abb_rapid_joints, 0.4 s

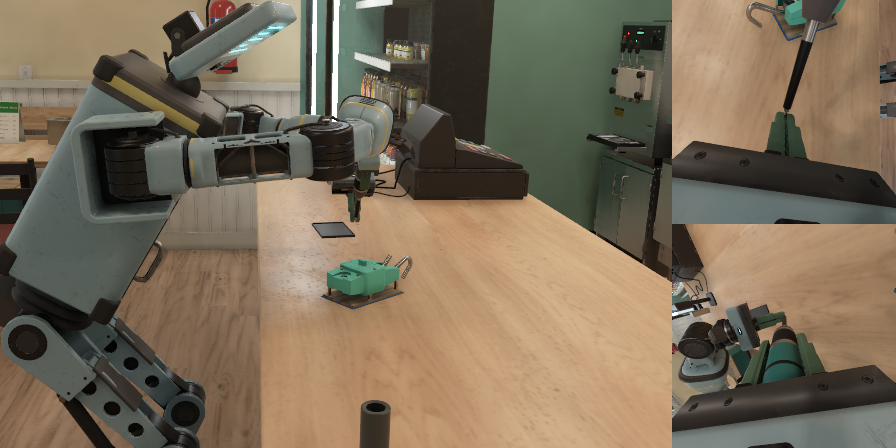R joints 125 3 -86 75 -76 57 -109, 528 179 226, 2 64 -77, 0 -77 -64, 36. L joints 110 64 -87 92 121 -68 109, 525 298 100, 0 -60 -80, -100 0 0, 2. Torso joints 360. Base. Camera 291 -1569 578, 10 96 -26, 100 -9 2
T_ROB_R: MoveAbsJ [124.8,2.5,-86.2,75.2,-75.6,56.8,-109.4], vmax, fine, tool0;
T_ROB_R: g_MoveTo 36.2;
T_ROB_L: MoveAbsJ [110.3,64.3,-87.5,91.8,120.5,-68.5,108.8], vmax, fine, tool0;
T_ROB_L: g_MoveTo 1.7;
Set_torso [360.1];
Set_base [0.0,0.0,0.0];

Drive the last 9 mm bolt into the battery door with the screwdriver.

T_ROB_R: MoveAbsJ [124.6,2.6,-86.2,75.5,-75.8,56.3,-109.3], vmax, fine, tool0;
T_ROB_R: g_MoveTo 0.0;
T_ROB_L: g_MoveTo 0.0;
Set_base [0.0,-0.1,0.0];
